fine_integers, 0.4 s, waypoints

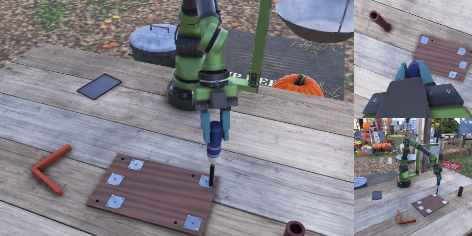R 386 196 962, 31 18 -93, 50 -86 0, 34. Camera 966 331 1502, -72 -29 -64, -36 93 -1
38621,19620,96247,-28918,-7803,-5442,3401

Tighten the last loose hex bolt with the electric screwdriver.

38904,19577,96343,-28911,-7795,-5449,45
